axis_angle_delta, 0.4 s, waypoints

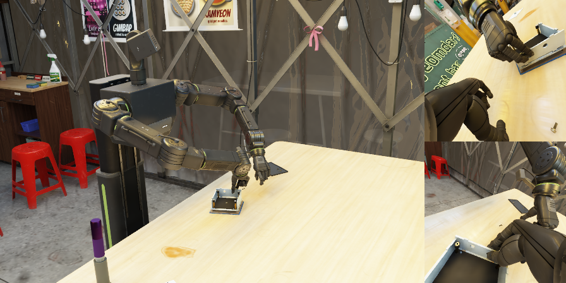R 402 141 54, -29 -9 -95, -22 97 -3, 0, tips 12 31 105, 19 42 105, 5 44 105, -9 35 50, -18 34 45. L 453 266 47, 1 0 -100, -71 71 0, 30, tips 13 -10 91, 13 -69 92, 5 -37 62, -8 -34 55, -18 -33 50. Base. Camera 1329 -1319 837, -55 78 -31, 83 56 -5

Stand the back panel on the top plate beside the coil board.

right position: 0.0 -0.2 -0.1; rotation: 0.61 0.06 -0.79 0.6; thumb: 0.2 0.7 -0.2; index: 0.0 0.0 0.0; middle: 0.0 -0.2 -0.1; ring: 0.0 0.0 0.0; little: 0.0 0.0 0.0
left gripper: 3.0; thumb: 0.0 0.0 0.0; index: 0.0 0.0 0.0; middle: 0.0 0.0 0.0; ring: 0.0 0.0 0.0; little: 0.0 0.0 0.0
base: 0.0 0.0 0.0
